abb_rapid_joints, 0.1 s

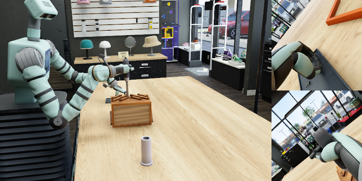R joints 25 12 3 127 42 -62 100, 550 -149 296, 53 85 -4, 85 -53 1, 0, tips 11 46 98, 17 25 96, 5 35 64. L joints 33 36 -31 102 49 -80 56, 531 167 1, -1 -5 -100, -98 21 0, 0, tips 15 -34 90, 16 -45 92, 6 -37 59. Torso joints 210. Base. Camera 354 -1507 543, 16 95 -27, 99 -17 -3
T_ROB_R: MoveAbsJ [25.2,11.7,3.3,127.0,42.1,-62.0,99.8], vmax, fine, tool0;
T_ROB_R: g_MoveTo 0.0;
T_ROB_R: Set_thumb [11.0,45.8,97.8];
T_ROB_R: Set_index [17.3,25.4,95.6];
T_ROB_R: Set_middle [5.0,34.9,64.2];
T_ROB_L: MoveAbsJ [33.4,36.0,-30.9,102.1,49.4,-80.1,56.1], vmax, fine, tool0;
T_ROB_L: g_MoveTo 0.0;
T_ROB_L: Set_thumb [15.1,-33.6,90.4];
T_ROB_L: Set_index [15.8,-44.5,91.7];
T_ROB_L: Set_middle [5.6,-36.7,58.6];
Set_torso [210.0];
Set_base [0.0,0.0,0.0];

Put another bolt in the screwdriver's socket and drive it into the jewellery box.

T_ROB_R: MoveAbsJ [24.8,11.6,3.3,126.6,42.1,-60.7,99.2], vmax, fine, tool0;
T_ROB_R: Set_thumb [20.0,58.7,90.9];
T_ROB_R: Set_index [18.5,18.4,90.7];
T_ROB_R: Set_middle [5.1,35.2,60.7];
T_ROB_L: MoveAbsJ [33.4,36.1,-30.9,102.0,49.4,-80.0,56.1], vmax, fine, tool0;
T_ROB_L: Set_thumb [14.7,-35.1,89.5];
T_ROB_L: Set_index [15.8,-42.9,91.2];
T_ROB_L: Set_middle [5.5,-36.7,58.5];
Set_base [0.0,-0.1,0.0];
